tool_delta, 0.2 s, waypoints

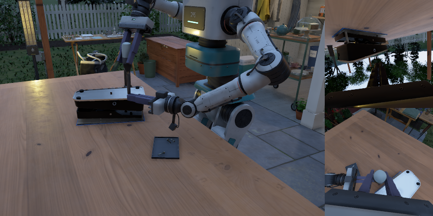R -140 227 1021, -29 86 -42, -82 0 58, 37. L -125 378 1026, -88 1 48, -48 0 -88, 3. Base. Camera 1282, 0 38 92, 100 0 0

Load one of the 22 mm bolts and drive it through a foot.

R500501499500500500463 L497500500500499500497 B500500500
